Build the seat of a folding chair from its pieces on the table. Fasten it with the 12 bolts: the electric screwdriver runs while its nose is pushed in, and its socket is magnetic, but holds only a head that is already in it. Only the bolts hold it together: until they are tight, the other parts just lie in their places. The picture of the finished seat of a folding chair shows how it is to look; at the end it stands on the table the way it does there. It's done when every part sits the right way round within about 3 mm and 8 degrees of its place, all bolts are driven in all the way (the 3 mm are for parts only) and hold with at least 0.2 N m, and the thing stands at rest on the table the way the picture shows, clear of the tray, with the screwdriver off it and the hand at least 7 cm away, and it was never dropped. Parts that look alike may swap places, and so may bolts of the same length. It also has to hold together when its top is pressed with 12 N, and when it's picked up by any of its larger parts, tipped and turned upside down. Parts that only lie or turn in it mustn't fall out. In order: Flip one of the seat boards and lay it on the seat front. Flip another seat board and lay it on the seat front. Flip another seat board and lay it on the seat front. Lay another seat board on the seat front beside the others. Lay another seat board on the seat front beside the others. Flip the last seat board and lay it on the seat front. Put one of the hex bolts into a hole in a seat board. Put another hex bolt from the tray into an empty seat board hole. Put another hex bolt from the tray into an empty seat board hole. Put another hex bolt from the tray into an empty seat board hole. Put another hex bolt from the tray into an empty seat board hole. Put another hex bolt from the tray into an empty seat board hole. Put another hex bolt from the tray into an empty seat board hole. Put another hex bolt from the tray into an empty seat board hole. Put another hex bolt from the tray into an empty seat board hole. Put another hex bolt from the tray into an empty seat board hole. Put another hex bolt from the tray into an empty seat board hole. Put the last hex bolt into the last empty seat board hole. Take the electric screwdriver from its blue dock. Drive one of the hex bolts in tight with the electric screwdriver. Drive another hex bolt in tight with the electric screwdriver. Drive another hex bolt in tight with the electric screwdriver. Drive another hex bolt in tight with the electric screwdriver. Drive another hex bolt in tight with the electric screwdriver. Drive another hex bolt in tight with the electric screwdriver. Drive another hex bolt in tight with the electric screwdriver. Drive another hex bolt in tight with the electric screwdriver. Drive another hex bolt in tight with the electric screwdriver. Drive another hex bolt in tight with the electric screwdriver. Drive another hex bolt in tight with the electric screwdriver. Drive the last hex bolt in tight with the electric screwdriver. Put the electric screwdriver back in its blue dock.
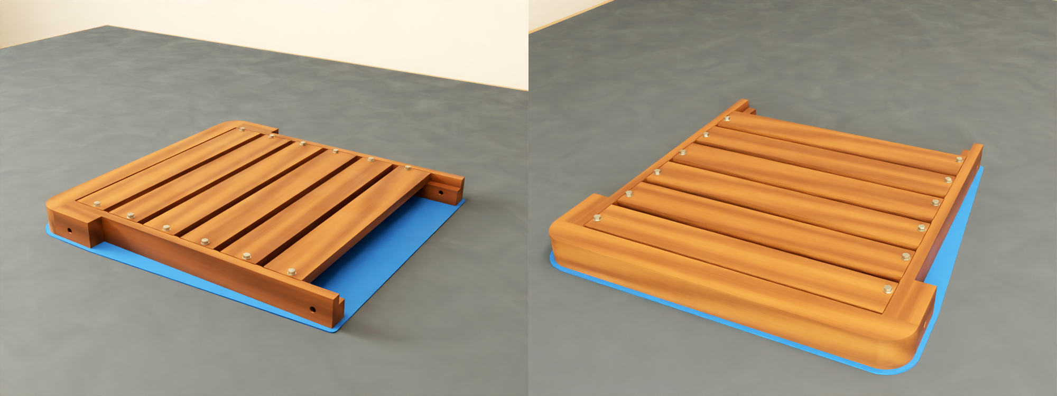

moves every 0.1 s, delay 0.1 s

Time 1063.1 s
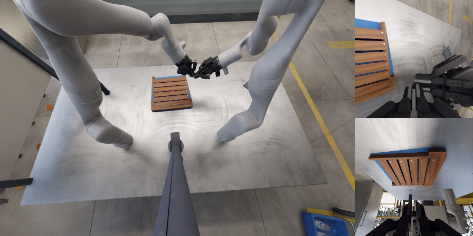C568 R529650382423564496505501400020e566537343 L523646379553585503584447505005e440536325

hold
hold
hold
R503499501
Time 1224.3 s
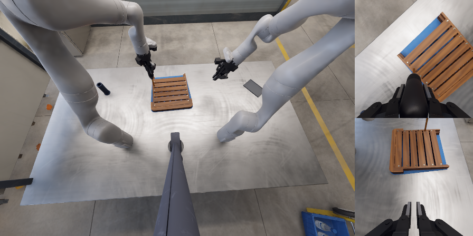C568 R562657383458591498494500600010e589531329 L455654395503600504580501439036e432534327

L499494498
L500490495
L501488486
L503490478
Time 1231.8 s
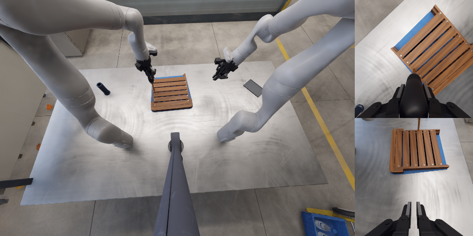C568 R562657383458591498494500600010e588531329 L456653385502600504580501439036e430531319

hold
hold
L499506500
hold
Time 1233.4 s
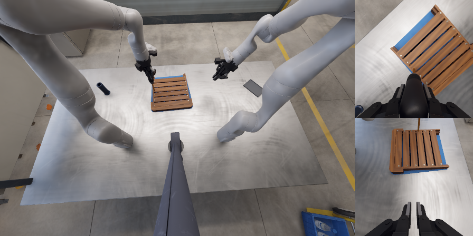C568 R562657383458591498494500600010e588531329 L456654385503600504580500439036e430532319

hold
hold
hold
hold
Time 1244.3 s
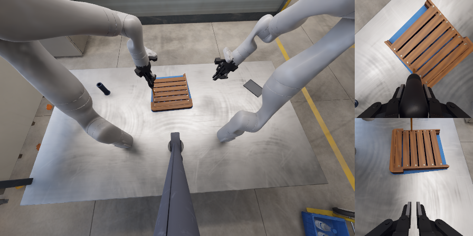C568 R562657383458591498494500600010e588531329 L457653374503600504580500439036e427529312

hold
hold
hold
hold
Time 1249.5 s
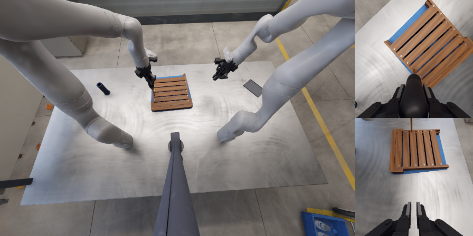C568 R562657383458591498494500600010e588531329 L457654374503600505580500439036e427529312

L499494499
L500490496
L501489486
L503490477
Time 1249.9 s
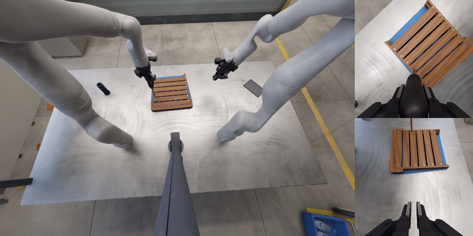C568 R562657383458591498494500600010e589531329 L457651373504600506580501440036e425528308

L502496475
L502497480
L501499488
hold
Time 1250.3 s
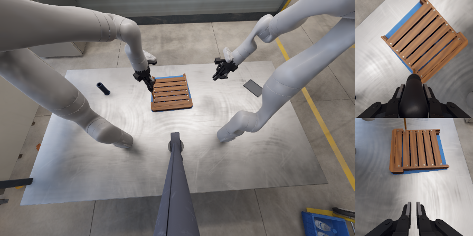C568 R562657383458591498494500600010e589531329 L458650363503600505580501439036e422527302

L500499500
hold
hold
hold
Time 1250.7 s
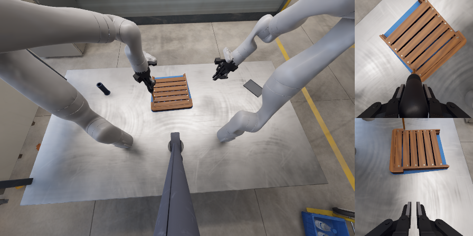C568 R562657383458591498494500600010e589531329 L458650363503600505580501439036e422527302

L500499500
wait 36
L500500500
L500501500
L500503500
L500505501
L500506501501500500500
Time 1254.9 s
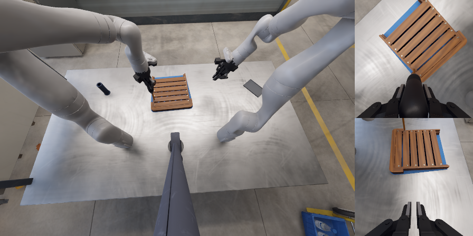C568 R562657383458591498494500600010e589531329 L458651363503600505580501439036e423527302

L499506500
L500506499
L499507500
L500505500
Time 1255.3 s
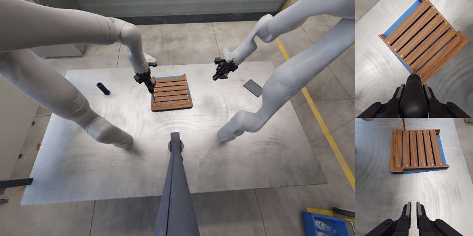C568 R562657383458591498494500600010e588531329 L458652363503600506580501439036e423527303

L500505500
L499505499
L499505500
L499506500
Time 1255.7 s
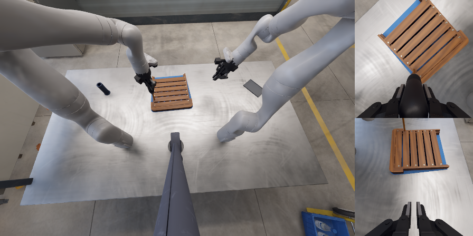C568 R562657383458591498494500600010e588531329 L458653363503600506579501439036e423527304

hold
hold
hold
hold
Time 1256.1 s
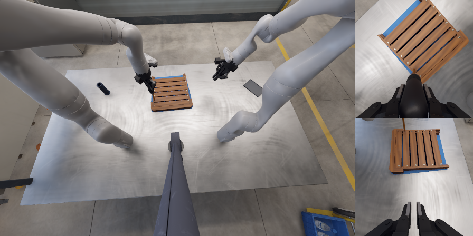C568 R562657383458591498494500600010e588531329 L458653363503600505580501439036e423527304

L500506500
hold
hold
hold
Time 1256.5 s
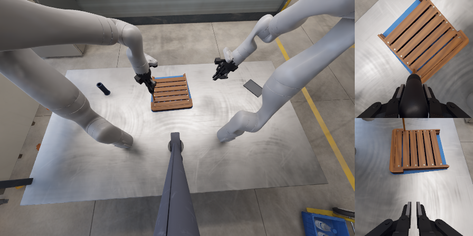C568 R562657383458591498494500600010e588531329 L458653363503600505580501439036e424527304

L499506500
hold
hold
L500506500
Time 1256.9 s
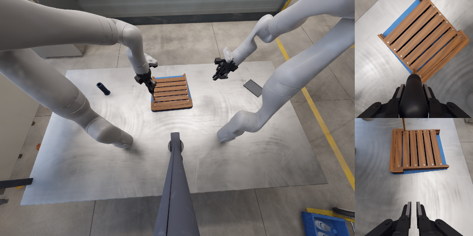C568 R562657383458591498494500600010e588531329 L458653363503600505580501439036e424527304

hold
L500506499
L499506499
hold
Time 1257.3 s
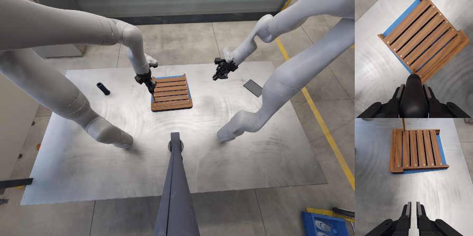C568 R562657383458591498494500600010e588531329 L458653363503600505580501439036e424527304

L499506500
hold
hold
hold
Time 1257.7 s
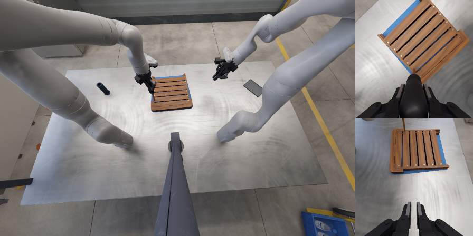C568 R562657383458591498494500600010e588531329 L458653363503600505580501439036e424527304

hold
hold
L500506499
hold
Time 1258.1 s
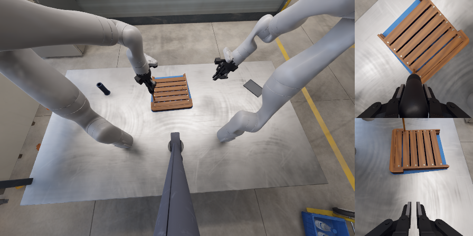C568 R562657383458591498494500600010e588531329 L458653363503600505580501439036e424527304

hold
hold
hold
L499506500
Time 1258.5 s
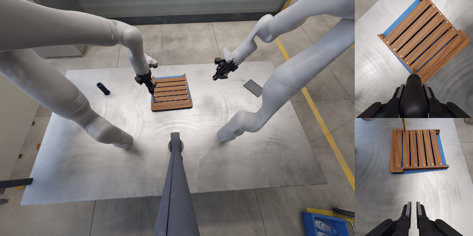C568 R562657383458591498494500600010e588531329 L458653363503600506580501439036e424527304

hold
hold
L500506500
hold
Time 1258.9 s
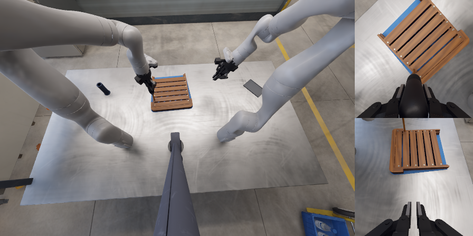C568 R562657383458591498494500600010e588531329 L458654363503600506580501439036e424527304

hold
hold
hold
hold
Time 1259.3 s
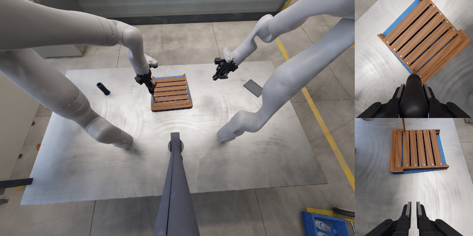C568 R562657383458591498494500600010e588531329 L458654363503600506580501439036e424527304

hold
hold
hold
L499506500
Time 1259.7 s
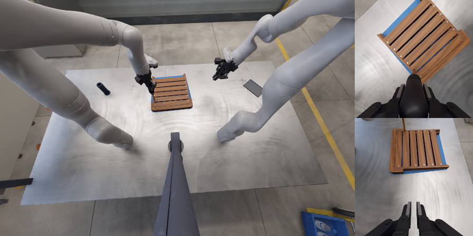C568 R562657383458591498494500600010e588531329 L458654363503600506580501439036e424527304

hold
hold
hold
hold
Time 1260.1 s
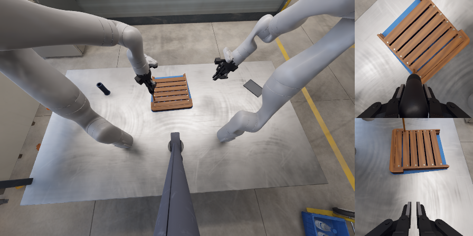C568 R562657383458591498494500600010e588531329 L458654363503600505580501439036e424527304

hold
hold
hold
hold
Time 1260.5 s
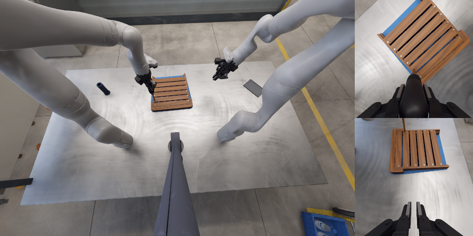C568 R562657383458591498494500600010e588531329 L458654363503600506580501440036e424527304

hold
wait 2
L499504500
L499502500
L499497500
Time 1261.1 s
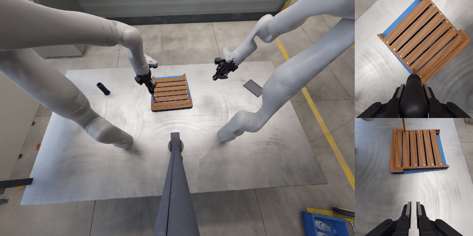C568 R562657383458591498494500600010e589531329 L458654363504600506580501439036e424527304

L499492499
L500490494
L502487484
L504491477
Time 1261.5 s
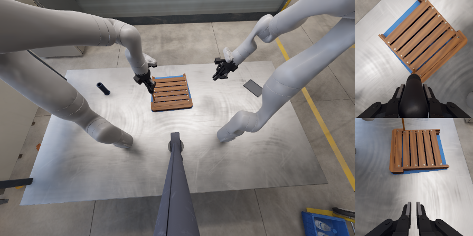C568 R562657383458591498494500600010e589531329 L458650360504600506580501439036e421527300

L503496477
L502498482
L501499491499500500500
hold
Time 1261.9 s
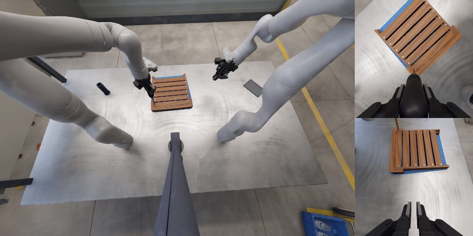C568 R562657383458591498494500600010e589531329 L459649353503600506580501439036e418526295

hold
hold
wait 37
L500500500
L500502499
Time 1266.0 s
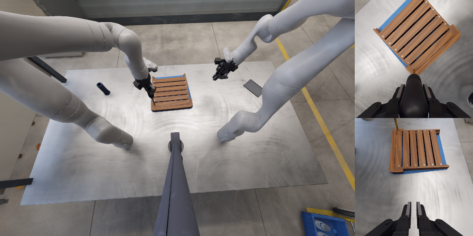C568 R562657383458591498494500600010e589531329 L459650353503600506580501439036e418526296

L501504499
L501505499
L501505500
L500506500
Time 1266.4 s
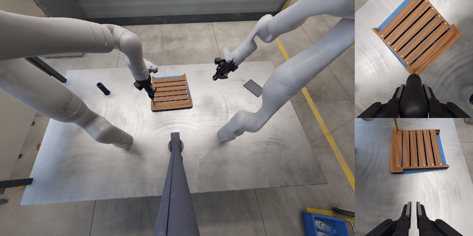C568 R562657383458591498494500600010e589531329 L460651353503600505580501439036e419526297

L500505500
L499505499
L499505499501500499500
L499505500
